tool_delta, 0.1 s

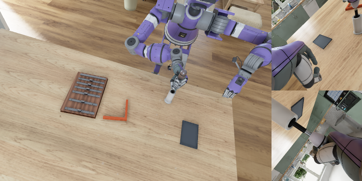R 283 705 544, -64 5 -77, 77 5 -64, 0, tips 35 64 102, 20 38 68, 5 37 67, -9 34 62. L 612 759 568, 0 100 0, 57 0 82, 1, tips 17 -35 106, 19 -59 108, 6 -44 74, -10 -40 66. Base. Camera 902, 11 81 58, 99 -13 0

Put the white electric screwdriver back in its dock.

R526500501500501500500t500501499i501508489m501507492r499508493 L500500500500500500499t500500500i500501500m500500500r500500500
